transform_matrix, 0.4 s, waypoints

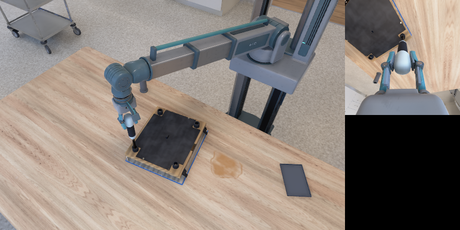R 812 -221 256, -1 1 -100, 94 -33 -1, 36. Base. Camera 1216 299 1032, -52 -40 -76, -59 80 -2
matrix: 0.332 0.943 -0.006 0.812 0.943 -0.332 0.009 -0.221 0.006 -0.009 -1.000 0.256; gripper: 0.036
base: 0.000 0.000 0.000

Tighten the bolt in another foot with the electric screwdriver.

matrix: 0.332 0.943 -0.006 0.812 0.943 -0.332 0.008 -0.220 0.005 -0.009 -1.000 0.253; gripper: 0.000
